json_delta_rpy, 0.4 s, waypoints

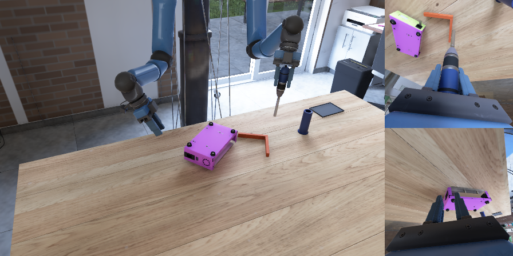R 437 -375 895, 26 43 -87, -86 50 -1, 28. L 522 103 1045, 38 -31 -87, 59 81 -2, 38. Base. Camera 1356 -606 1547, -77 31 -56, 37 93 0

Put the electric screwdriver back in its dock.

{"right": {"position": {"x": -0.3, "y": -0.1, "z": 0.0}, "rotation": {"roll": 0.0, "pitch": 0.1, "yaw": 0.0}}, "left": {"position": {"x": 0.8, "y": 164.4, "z": 9.4}, "rotation": {"roll": 0.4, "pitch": -1.3, "yaw": 20.1}, "grip": 0.30}}
